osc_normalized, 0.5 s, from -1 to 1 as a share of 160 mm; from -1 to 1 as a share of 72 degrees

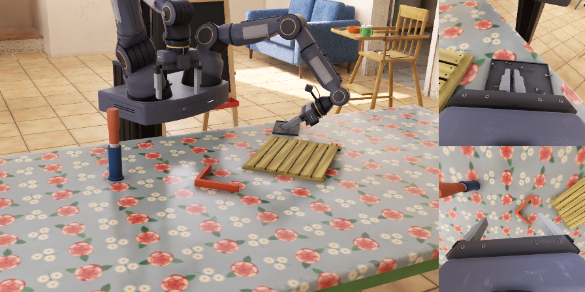R 433 -371 1023, 0 0 -100, 34 94 0, 110. L 435 208 780, -71 -41 -57, -50 87 0, 7. Base. Camera 1514 -1470 1446, -60 72 -36, 76 65 2

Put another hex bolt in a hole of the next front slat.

[0.000, 0.000, 0.000, 0.000, 0.000, 0.000, -1.00, 0.000, -0.005, 0.045, 0.000, 0.000, 0.000, 1.00, 0.000, 0.000, 0.000]
